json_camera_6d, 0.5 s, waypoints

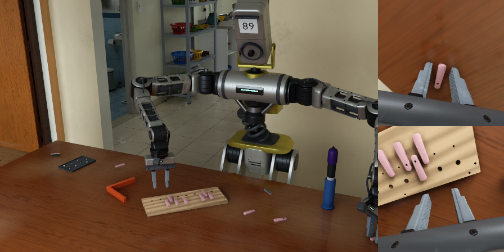R -109 226 1693, 2 94 33, -99 8 -15, 36. L 602 358 1415, 2 94 33, -30 -31 90, 30. Base. Camera 829, -2 -94 -33
{"right": {"position": [-0.109, 0.226, 1.693], "rotation": [0.171, 0.319, -0.932, -0.985, 0.075, -0.155], "gripper": 0.036}, "left": {"position": [0.602, 0.358, 1.415], "rotation": [-0.953, 0.116, -0.281, -0.304, -0.309, 0.901], "gripper": 0.030}, "base": [0.000, 0.000, 0.000]}

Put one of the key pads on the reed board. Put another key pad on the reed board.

{"right": {"position": [-0.197, 0.191, 1.784], "rotation": [-0.212, 0.325, -0.922, -0.977, -0.043, 0.209], "gripper": 0.036}, "left": {"position": [0.602, 0.359, 1.415], "rotation": [-0.952, 0.122, -0.279, -0.304, -0.306, 0.902], "gripper": 0.021}, "base": [0.000, 0.000, 0.000]}
